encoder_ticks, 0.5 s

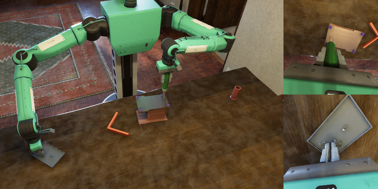R joints 60 75 -80 72 -92 70 81, 523 -672 17, 0 0 -100, 100 10 0, 6. L joints 89 26 -78 112 93 -101 -99, 488 46 278, 0 0 -100, -9 -100 0, 29. Torso joints 616. Camera 1303 -425 1096, -65 27 -71, 36 93 2
2730,2903,1137,2872,1006,2839,2974,6,3061,2345,1164,3320,3108,900,918,29,616

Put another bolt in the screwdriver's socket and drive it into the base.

2726,2901,1137,2865,1011,2835,2971,0,3058,2344,1161,3318,3105,902,917,1,615
